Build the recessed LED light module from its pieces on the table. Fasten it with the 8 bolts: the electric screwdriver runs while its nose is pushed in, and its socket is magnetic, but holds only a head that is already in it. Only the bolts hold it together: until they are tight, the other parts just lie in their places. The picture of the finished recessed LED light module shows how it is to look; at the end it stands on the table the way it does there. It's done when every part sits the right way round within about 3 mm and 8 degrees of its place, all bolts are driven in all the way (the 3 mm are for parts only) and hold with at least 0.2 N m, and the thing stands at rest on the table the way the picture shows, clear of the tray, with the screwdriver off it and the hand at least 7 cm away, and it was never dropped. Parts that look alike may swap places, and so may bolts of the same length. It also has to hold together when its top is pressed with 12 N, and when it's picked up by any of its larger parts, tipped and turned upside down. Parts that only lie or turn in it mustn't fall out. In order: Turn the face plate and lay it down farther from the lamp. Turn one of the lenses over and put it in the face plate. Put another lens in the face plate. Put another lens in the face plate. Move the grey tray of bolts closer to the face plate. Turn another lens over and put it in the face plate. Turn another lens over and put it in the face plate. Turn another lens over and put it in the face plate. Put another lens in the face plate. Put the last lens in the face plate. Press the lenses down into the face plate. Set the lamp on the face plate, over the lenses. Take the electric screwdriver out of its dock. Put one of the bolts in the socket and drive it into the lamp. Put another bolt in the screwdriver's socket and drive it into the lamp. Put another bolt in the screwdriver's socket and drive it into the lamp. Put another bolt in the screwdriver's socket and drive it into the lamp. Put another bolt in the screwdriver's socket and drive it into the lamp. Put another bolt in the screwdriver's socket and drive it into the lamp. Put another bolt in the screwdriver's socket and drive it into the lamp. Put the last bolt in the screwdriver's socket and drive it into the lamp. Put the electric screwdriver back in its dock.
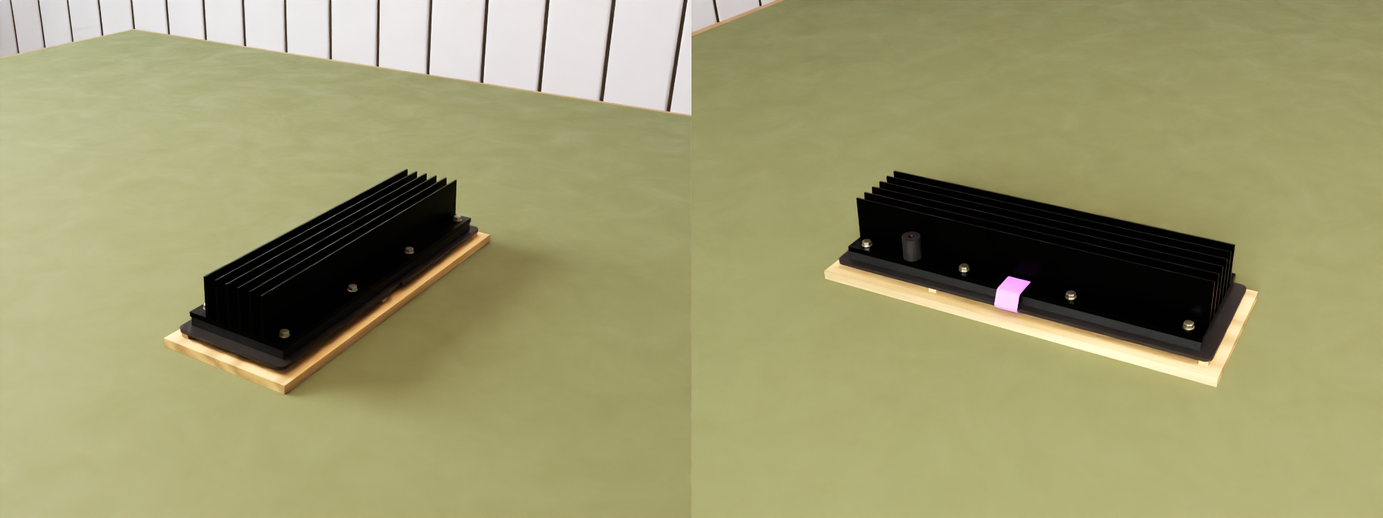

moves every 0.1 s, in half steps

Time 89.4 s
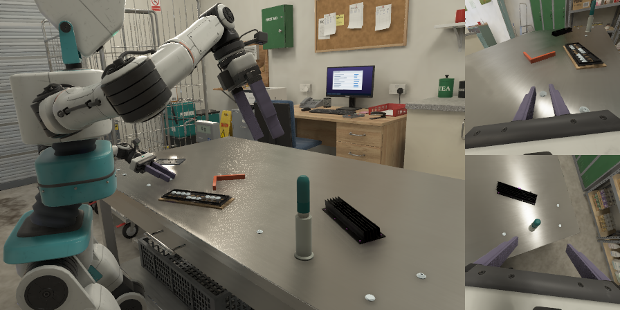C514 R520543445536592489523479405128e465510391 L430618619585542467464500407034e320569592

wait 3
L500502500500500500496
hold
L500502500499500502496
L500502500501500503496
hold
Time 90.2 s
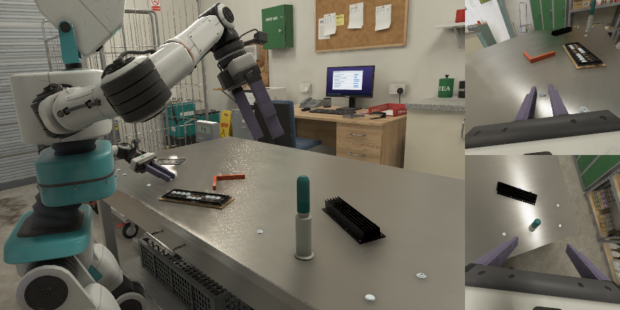C514 R520543445537592489523479405128e465510391 L430618618584542467464500407030e320569592

L500502500500500500496
hold
L500502500500500500496
L500502500500500500496
L502502501500500500496
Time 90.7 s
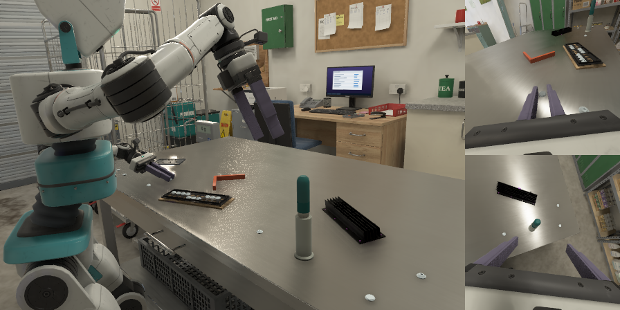C514 R520543445537592489523479405128e465510391 L430618618585542467464500407023e320569592

L502502501500500500496
L502502501500500500496
L500502500501500503496
L500502500501500503496
L500502500500500500500
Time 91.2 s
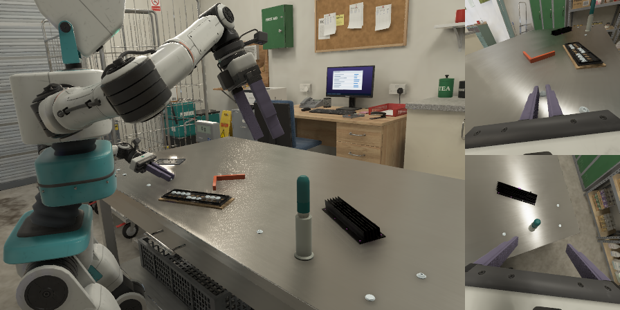C514 R520543445537592489523479405128e465510391 L430618618584543467463500407018e320569592

L500502500500500500496
L502502501500500500505
hold
hold
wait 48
L500494500e496488505
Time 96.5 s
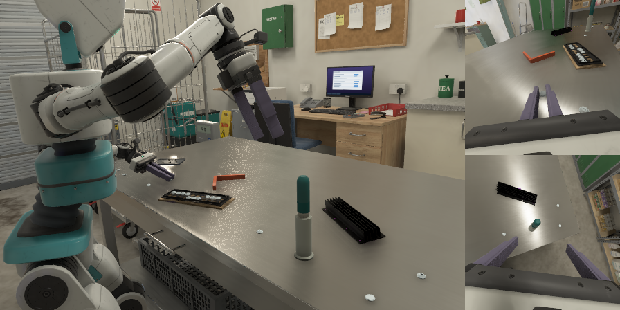C514 R520543445537592489523479405128e465510391 L430618618584542467463500407017e320569592

L500486500
L500478500503502509500e487454534
L502476501509506524500
L503484499518512542500
L503496499527516557500
